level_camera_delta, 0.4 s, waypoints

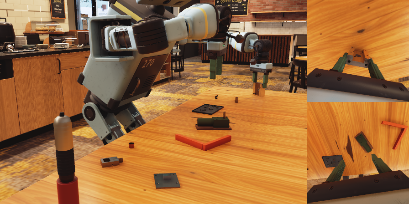R 233 168 1127, 0 100 4, -43 4 -90, 80. L 571 303 1610, 0 100 -1, -49 1 87, 58. Base. Camera 369, 0 24 97, 100 1 0

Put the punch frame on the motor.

R535495538534458490500 L474462464496493515490 B500500500
